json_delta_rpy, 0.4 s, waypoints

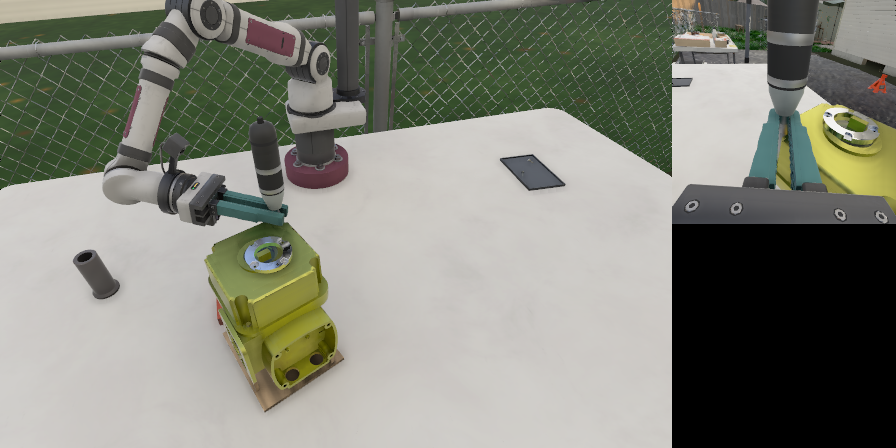R 418 -125 207, 40 90 -15, 91 -41 1, 10. Camera 866 -125 561, -74 15 -65, 22 97 -4

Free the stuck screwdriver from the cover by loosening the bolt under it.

{"arm": {"position": {"x": -0.1, "y": -0.7, "z": -0.4}, "rotation": {"roll": 0.2, "pitch": 0.7, "yaw": -0.3}, "grip": 0.26}}
